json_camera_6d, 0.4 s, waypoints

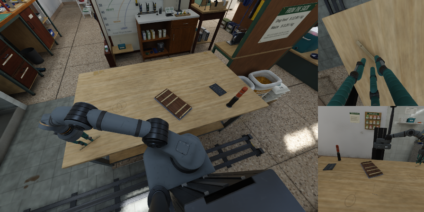R -499 242 741, 0 57 82, -68 -60 41, 34. Base. Camera 799, 0 -56 -83
{"arm": {"position": [-0.499, 0.242, 0.741], "rotation": [-0.729, 0.566, -0.386, -0.685, -0.600, 0.413], "gripper": 0.034}, "base": [0.000, 0.000, 0.000]}

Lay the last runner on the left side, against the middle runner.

{"arm": {"position": [-0.504, 0.266, 0.772], "rotation": [-0.728, 0.566, -0.385, -0.685, -0.606, 0.404], "gripper": 0.034}, "base": [0.000, 0.000, 0.000]}
